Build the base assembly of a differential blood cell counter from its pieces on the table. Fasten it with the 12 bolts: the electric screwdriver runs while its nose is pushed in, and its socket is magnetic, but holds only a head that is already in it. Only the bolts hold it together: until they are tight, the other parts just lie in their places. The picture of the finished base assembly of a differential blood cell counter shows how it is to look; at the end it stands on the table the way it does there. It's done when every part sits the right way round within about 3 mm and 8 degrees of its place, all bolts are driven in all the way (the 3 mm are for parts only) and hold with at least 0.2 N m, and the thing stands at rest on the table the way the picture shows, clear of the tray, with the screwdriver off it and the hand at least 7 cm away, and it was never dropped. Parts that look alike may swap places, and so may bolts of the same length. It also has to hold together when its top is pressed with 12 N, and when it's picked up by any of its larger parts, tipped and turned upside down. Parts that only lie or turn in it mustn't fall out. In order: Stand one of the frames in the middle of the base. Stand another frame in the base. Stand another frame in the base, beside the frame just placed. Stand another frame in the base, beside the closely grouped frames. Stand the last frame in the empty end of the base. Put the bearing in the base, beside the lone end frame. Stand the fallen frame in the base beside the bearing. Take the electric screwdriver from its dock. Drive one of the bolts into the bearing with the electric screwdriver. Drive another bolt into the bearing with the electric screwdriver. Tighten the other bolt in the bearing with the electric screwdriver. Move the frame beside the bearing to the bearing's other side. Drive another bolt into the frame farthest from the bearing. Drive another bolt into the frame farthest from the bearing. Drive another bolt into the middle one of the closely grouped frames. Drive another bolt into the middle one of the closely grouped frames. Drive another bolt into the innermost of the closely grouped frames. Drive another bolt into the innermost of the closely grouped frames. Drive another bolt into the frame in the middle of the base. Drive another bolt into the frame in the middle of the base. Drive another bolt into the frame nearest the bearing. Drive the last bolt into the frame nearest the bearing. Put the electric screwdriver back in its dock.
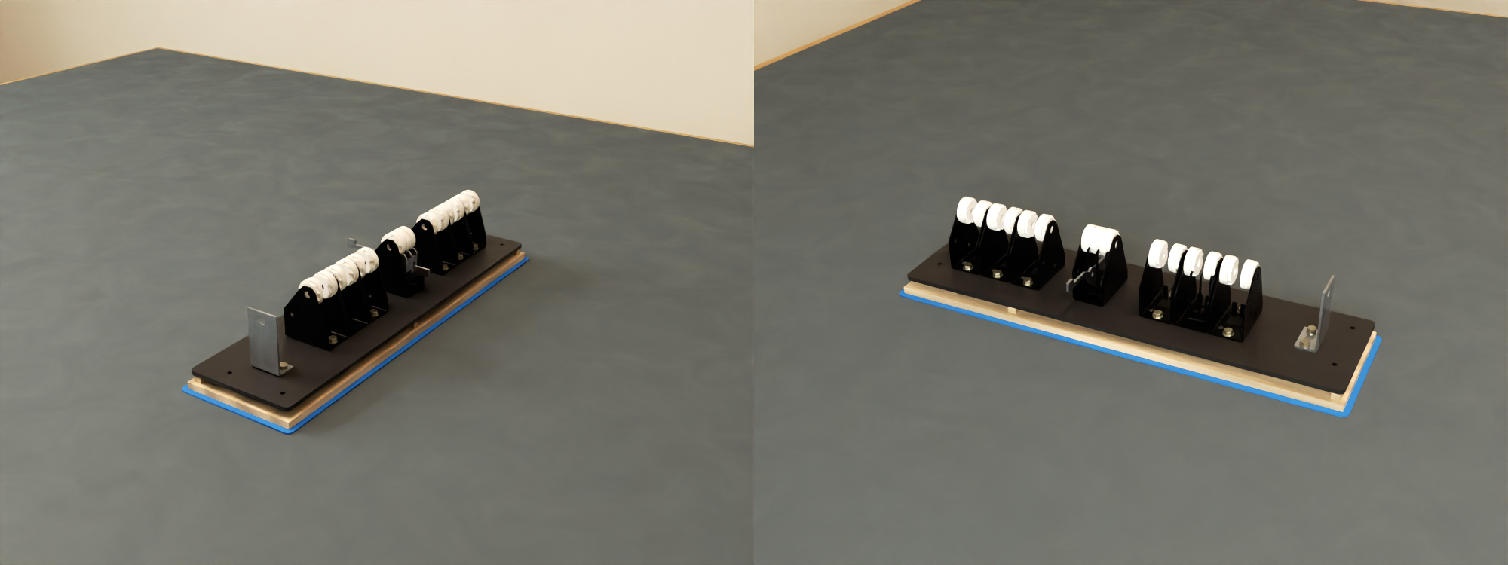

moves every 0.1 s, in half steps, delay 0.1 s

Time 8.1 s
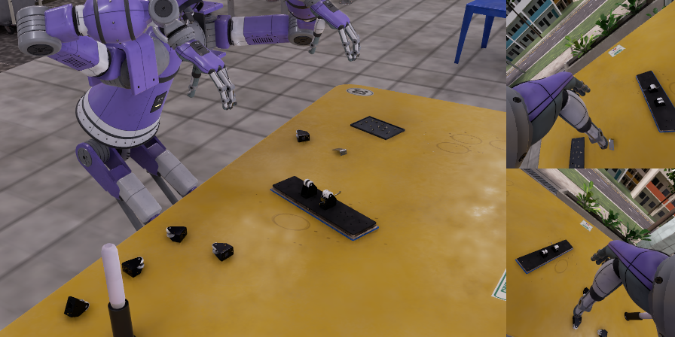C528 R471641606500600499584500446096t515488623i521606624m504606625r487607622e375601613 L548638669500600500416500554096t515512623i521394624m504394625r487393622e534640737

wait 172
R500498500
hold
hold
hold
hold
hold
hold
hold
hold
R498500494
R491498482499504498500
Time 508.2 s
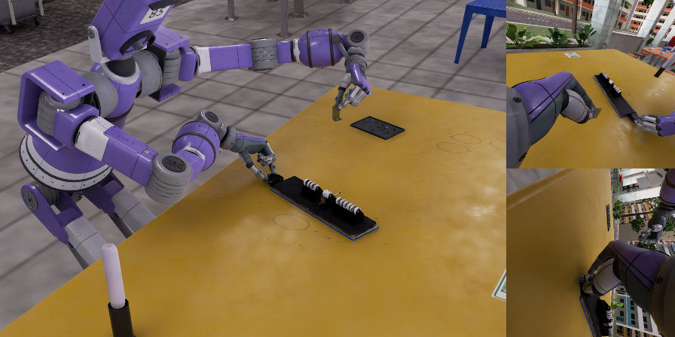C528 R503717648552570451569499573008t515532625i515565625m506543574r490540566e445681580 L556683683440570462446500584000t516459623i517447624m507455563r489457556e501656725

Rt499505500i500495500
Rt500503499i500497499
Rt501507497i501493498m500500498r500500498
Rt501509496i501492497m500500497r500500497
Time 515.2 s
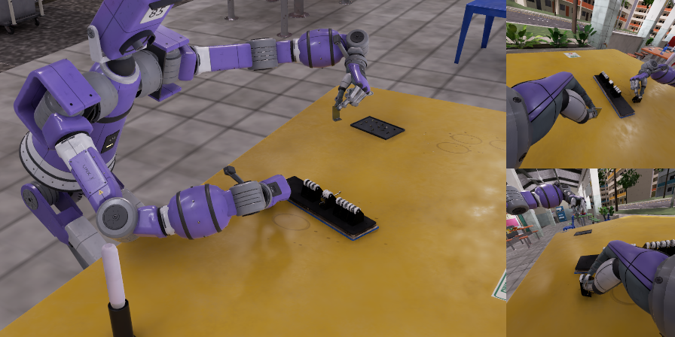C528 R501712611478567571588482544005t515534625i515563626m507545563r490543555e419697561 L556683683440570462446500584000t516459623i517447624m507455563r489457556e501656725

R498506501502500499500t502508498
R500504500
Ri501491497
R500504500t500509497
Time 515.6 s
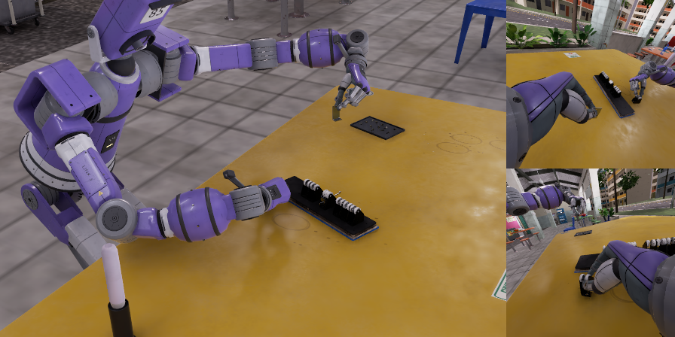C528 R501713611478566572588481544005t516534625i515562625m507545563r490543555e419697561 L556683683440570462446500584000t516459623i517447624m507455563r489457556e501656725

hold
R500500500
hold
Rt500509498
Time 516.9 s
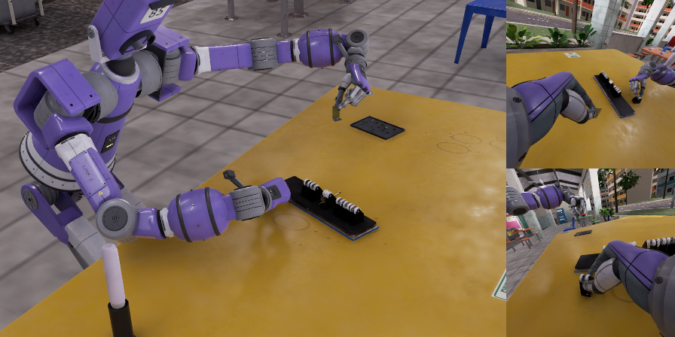C528 R501713611478566572588481544005t516534625i515562625m507545563r490543555e419697561 L556683683440570462446500584000t516459623i517447624m507455563r489457556e501656725

Lt502492497
Rt500498500i500501500
Rt500498500i500502500
Rt500496500i500504500
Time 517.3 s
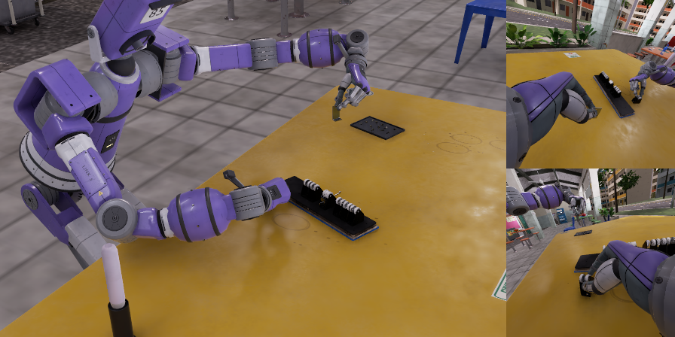C528 R501713611478566572588481544008t516531625i515564625m507545563r490543555e419697561 L556683683440570462446500584000t516458623i517447624m507455563r489457556e501656725

Rt500492499i500506500m500498503r500498505
Rt500494499i500504500m500498507r500499505
Ri500501500m500498508r500500506
Rm499500506r500499506
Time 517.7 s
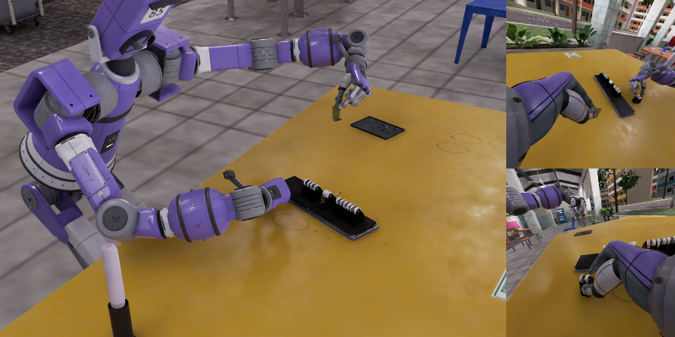C528 R501713611478566572588481544016t515525624i515570625m507543568r490542560e419698561 L556683683440570462446500584000t516458623i517447624m507455563r489457556e501656725

hold
Rm500500502r500499503
Rm500501502
Rr500500501
hold
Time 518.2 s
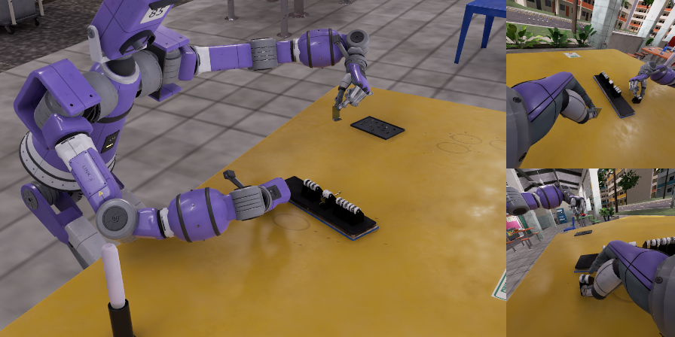C528 R501713611478566572588481544017t515524624i515569625m506543574r490540566e419698561 L556683683440570462446500584000t516458623i517447624m507455563r489457556e501656725

Rm500500501
Rm500500501
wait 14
R501492496
R503478487
R505462480493502498500
R506452478479502493500
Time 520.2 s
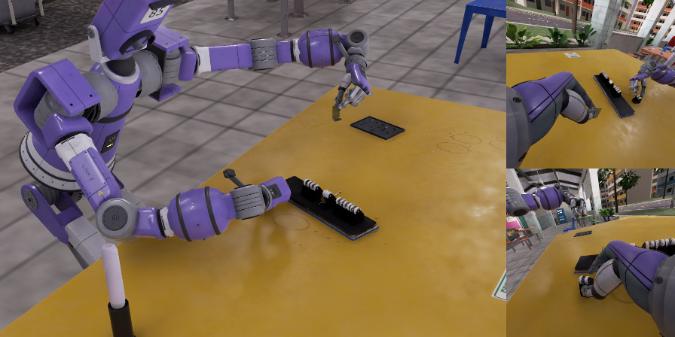C528 R502710610478566572588481544017t515524624i515569625m506543574r490540566e420695560 L556683683440570462446500584000t516458623i517447624m507455563r489457556e501656725

R505456486465504487500
R500474500452506482500
R496486509444508478500
R495492512442508477500
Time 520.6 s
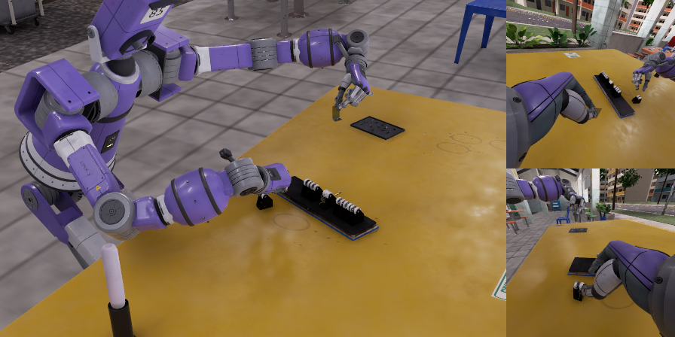C528 R503703607488585551588485545017t515524624i515569625m506543574r490540566e419688554 L556683683440570462446500584000t516458623i517447624m507455563r489457556e501656725

R495494514442508477500 Lt501492497
R495494514444506478500
R496500516454506484500
R494512516472504489500
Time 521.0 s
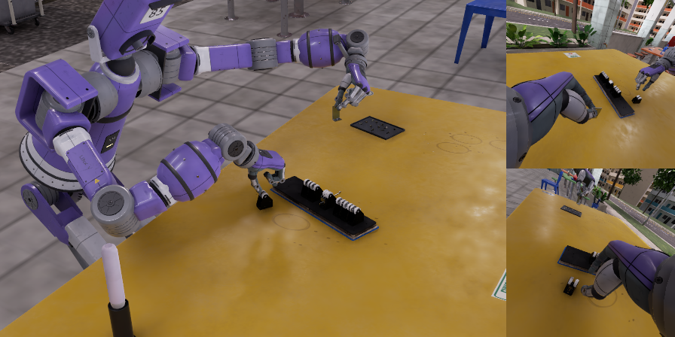C528 R502702608504599513588490546017t515524624i515569625m506543574r490540566e421683552 L556683683440570462446500584000t516458623i517447624m507455563r489457556e501656725

R494514516486502494500
R496508507
hold
hold
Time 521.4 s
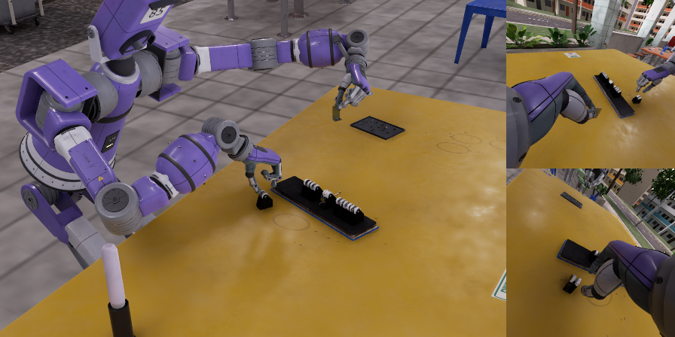C528 R502705610508600504589491545017t515524624i515569625m506543574r490540566e422684553 L556683683440570462446500584000t516458623i517447624m507455563r489457556e501656725

hold
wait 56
R496504507
R491510519
R489518526
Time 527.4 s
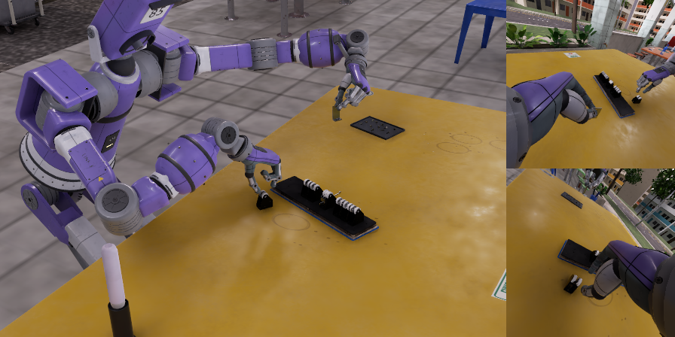C528 R501705612508600504589491545017t515524624i515569625m506543574r490540566e422685553 L556683683440570462446500584000t516458623i517447624m507455563r489457556e501656725

R488524524501502502500
R492524517
R496518509
R501516502
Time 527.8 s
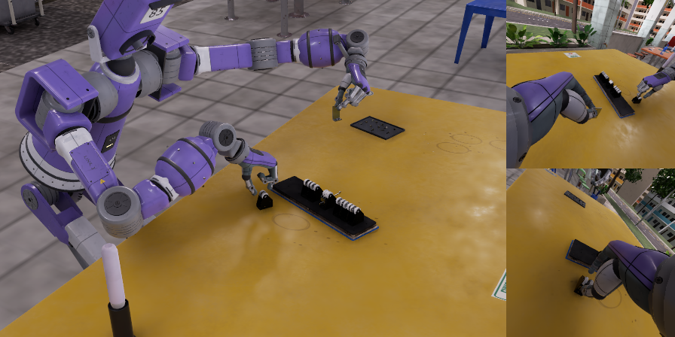C528 R499710616508600504589491545017t515524624i515569625m506543574r490540566e421688555 L556683683440570462446500584000t516458623i517447624m507455563r489457556e501656725

R500516500
R500512500
R500506500
hold
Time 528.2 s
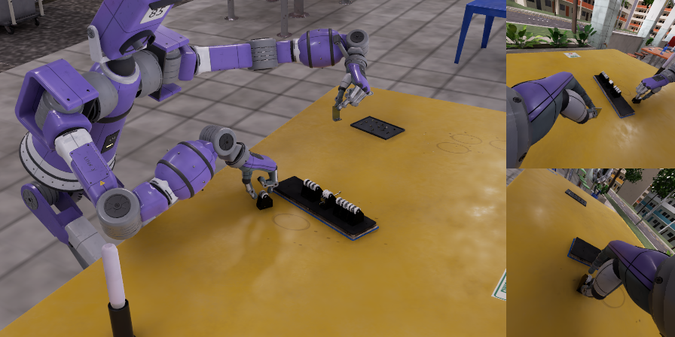C528 R499712616508600504589491545017t515524624i515569625m506543574r490540566e421689555 L556683683440570462446500584000t516458623i517447624m507455563r489457556e501656725

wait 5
Rt500504500i500496500
hold
Ri500496500
Rt500503500i500495500
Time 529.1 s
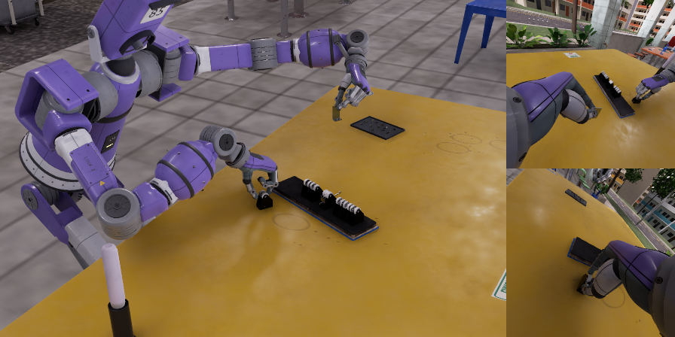C528 R499712616508600504589491545011t516528624i515565625m506543574r490540566e421689555 L556683683440570462446500584000t516458623i517447624m507455563r489457556e501656725

Rt499503500
Rt499503500i500495500
Rt499503500i500495500
Rt500504500i500499500
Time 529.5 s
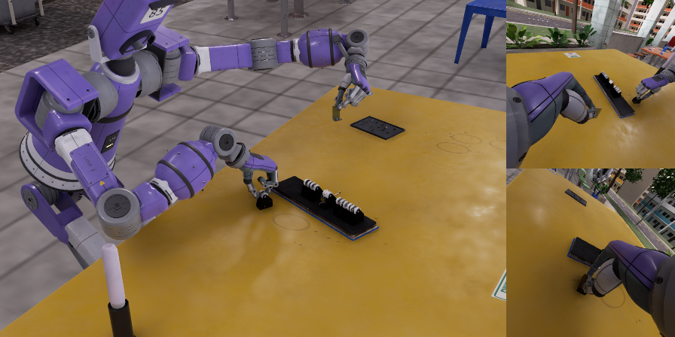C528 R499712616508600504589491545007t515530624i515561626m506543574r490540566e421689555 L556683683440570462446500584000t516458623i517447624m507455563r489457556e501656725

Rt501503499i501496498m500500499
Rt501507498i501492497m500500497r500500497
Ri501491497
Rt501508498m500500497r500500497
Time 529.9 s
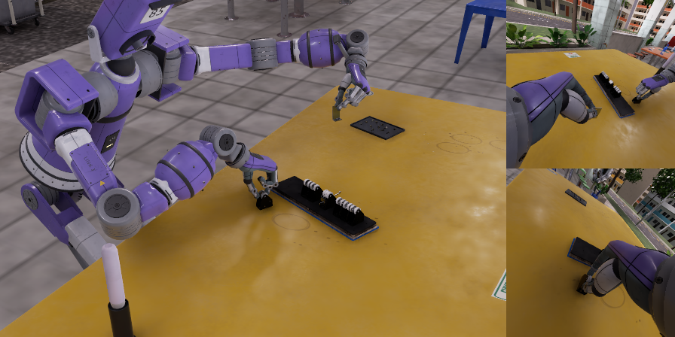C528 R499712616508600504589491545006t515531624i516560625m506544571r490540563e421689555 L556683683440570462446500584000t516458623i517447624m507455563r489457556e501656725

Rm500500497r500500497
Rm500500497
Rm500500497r500500497
Rm500500497r500500497
Rm500500497 Lt502492497
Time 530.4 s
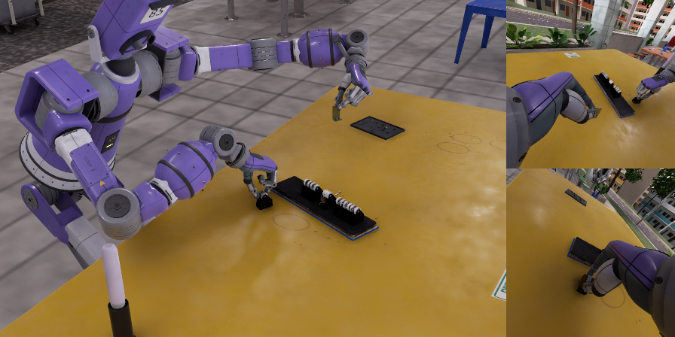C528 R499712616508600504589491545006t515531624i516560625m506544568r490541559e421689555 L556683683440570462446500584000t516458623i517447624m507455563r489457556e501656725

Rm500500497r500501497
Rm500500497
Rm500500497
Rm500501498r500501499
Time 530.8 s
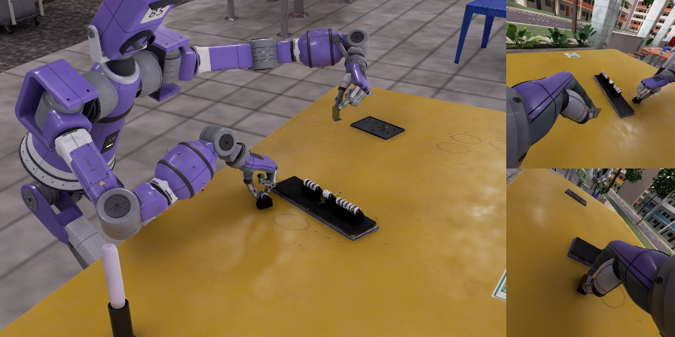C528 R499712616508600504589491545006t515531624i516560625m507544564r490542557e421689555 L556683683440570462446500584000t516458623i517447624m507455563r489457556e501656725

hold
Rr500502499
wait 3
Ri501493498
hold
hold
R500492500
R500478500
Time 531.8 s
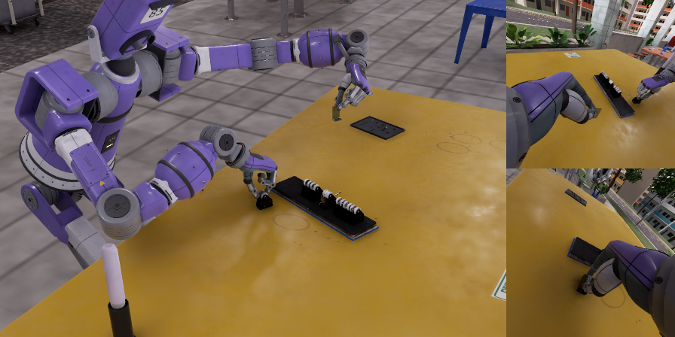C528 R499712616507600504589491545006t515531624i516560625m507545563r490544555e421689555 L556683683440570462446500584000t516458623i517447624m507455563r489457556e501656725

R507462510499498498500
R519452530498496499500e541470514
R532448549498492499500t500508498
R540448564497490497500
